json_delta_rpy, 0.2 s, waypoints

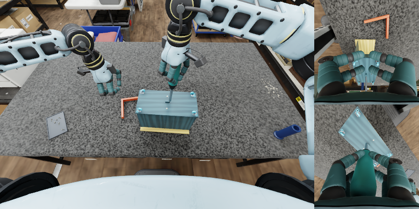R 439 -54 1111, 2 0 -100, -70 71 -1, 7, tips 22 -11 128, 19 12 129, -19 4 126, -19 -8 127. L 455 173 1019, -1 -21 -98, 100 -7 0, 8, tips 19 12 109, 19 -12 109, -19 -12 110, -19 12 110. Base. Head 0 58. Camera 123 1 1435, 53 0 -85, 0 -100 0

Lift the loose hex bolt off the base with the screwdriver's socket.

{"right": {"position": {"x": 0.1, "y": 0.4, "z": 2.4}, "grip": 0.00, "thumb": {"thumb_x": -4.0, "thumb_y": 19.1, "thumb_z": -10.3}, "index": {"index_x": 0.0, "index_y": -32.1, "index_z": -21.6}, "middle": {"middle_x": 0.0, "middle_y": -23.8, "middle_z": -16.8}, "ring": {"ring_x": 0.0, "ring_y": 26.7, "ring_z": -18.2}}, "left": {"position": {"x": -0.2, "y": 0.2, "z": 0.1}, "thumb": {"thumb_x": 0.0, "thumb_y": -0.4, "thumb_z": -0.1}, "index": {"index_x": 0.0, "index_y": 0.7, "index_z": -0.1}, "middle": {"middle_x": 0.0, "middle_y": 0.3, "middle_z": -0.1}, "ring": {"ring_x": 0.0, "ring_y": 0.1, "ring_z": -0.1}}}
